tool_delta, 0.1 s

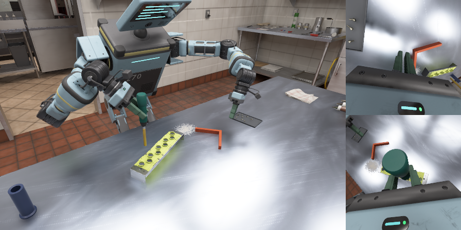R -106 364 654, 71 70 -4, -6 0 -100, 29. L 302 528 918, -27 93 -27, -48 -37 -80, 7. Base. Camera 601, 0 49 87, 100 0 0

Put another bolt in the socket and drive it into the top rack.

R500500499500500500471 L523453484512498477501
